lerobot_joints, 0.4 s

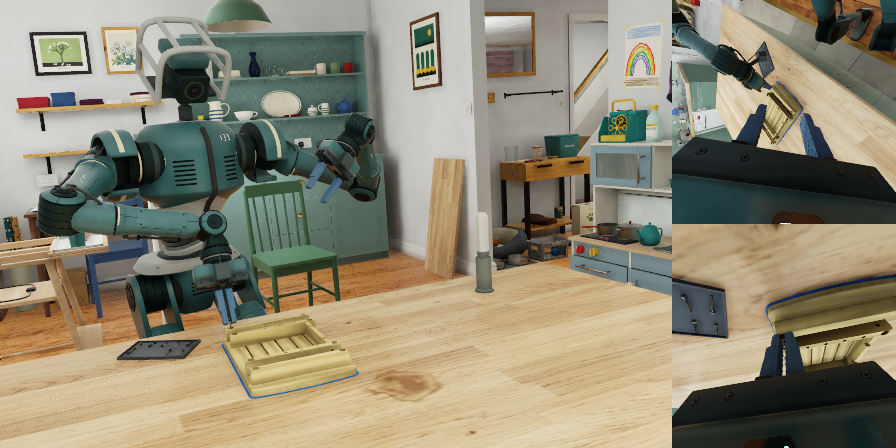R joints 75 37 -101 115 -135 81 -79, 448 -136 60, 42 -10 -90, 26 97 1, 6. L joints 41 54 -18 120 108 -91 55, 375 173 290, 0 -70 -71, 0 71 -70, 48. Torso joints 375. Base. Camera 1581 -668 447, -79 58 -16, 60 80 -8
{"right_j1.pos": 74.8, "right_j2.pos": 37.4, "right_j3.pos": -100.6, "right_j4.pos": 115.2, "right_j5.pos": -135.1, "right_j6.pos": 80.9, "right_j7.pos": -78.8, "right_grip.pos": 5, "left_j1.pos": 41.3, "left_j2.pos": 54.3, "left_j3.pos": -18.4, "left_j4.pos": 120.0, "left_j5.pos": 108.2, "left_j6.pos": -91.3, "left_j7.pos": 55.1, "left_grip.pos": 43, "t1.pos": 374.8, "forward.pos": 0.0, "left.pos": 0.0, "turn_left.pos": 0.0}

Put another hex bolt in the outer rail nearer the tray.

{"right_j1.pos": 74.7, "right_j2.pos": 37.6, "right_j3.pos": -100.7, "right_j4.pos": 115.4, "right_j5.pos": -135.2, "right_j6.pos": 80.7, "right_j7.pos": -78.7, "right_grip.pos": 0, "left_j1.pos": 41.3, "left_j2.pos": 54.3, "left_j3.pos": -18.4, "left_j4.pos": 120.0, "left_j5.pos": 108.2, "left_j6.pos": -91.3, "left_j7.pos": 55.0, "left_grip.pos": 43, "t1.pos": 374.7, "forward.pos": 0.0, "left.pos": 0.0, "turn_left.pos": 0.0}
